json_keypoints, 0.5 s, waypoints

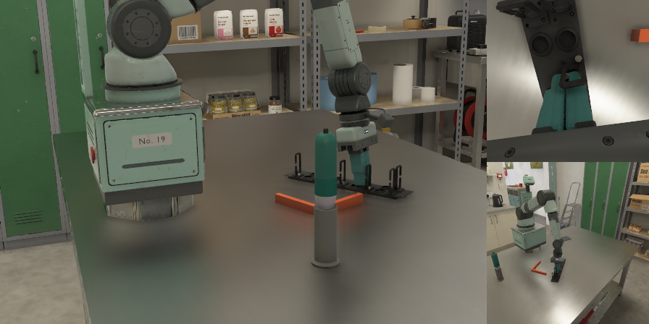R 468 -86 25, 8 -15 -99, -85 -53 1, 6. Camera -203 -1332 449, 29 92 -26, 95 -31 -3
{"arm": {"points": [458.5, -67.9, 143.6, 479.2, -78.7, 25.2, 457.2, -92.5, 25.4]}}

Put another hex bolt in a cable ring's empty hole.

{"arm": {"points": [458.5, -68.0, 143.6, 485.5, -74.8, 25.1, 450.8, -96.5, 25.5]}}
